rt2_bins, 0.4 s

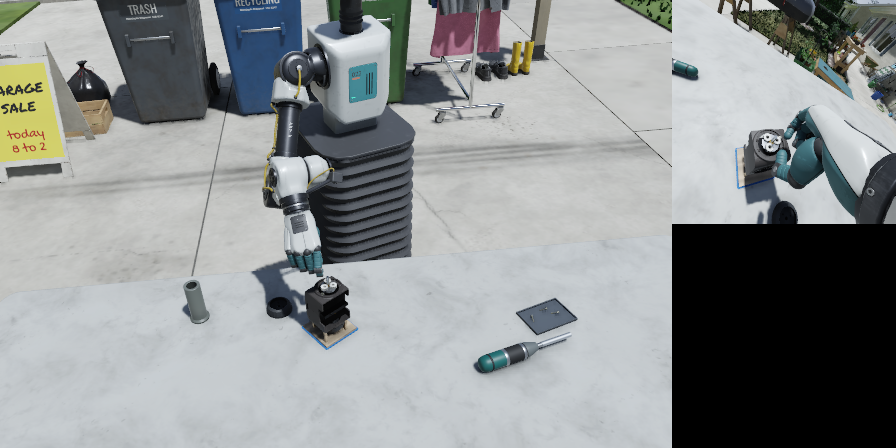R 577 -334 930, 13 15 -98, 95 -29 8, 9, tips 18 30 106, 17 65 108, 6 43 74, -10 40 66, -21 39 60. Base. Camera 1513 -626 1750, -77 28 -58, 38 92 -6

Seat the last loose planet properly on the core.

0 122 137 128 143 126 75 230 128 128 128 128 128 128 128 128 128 128 128 128 128 128 128 128 128 128
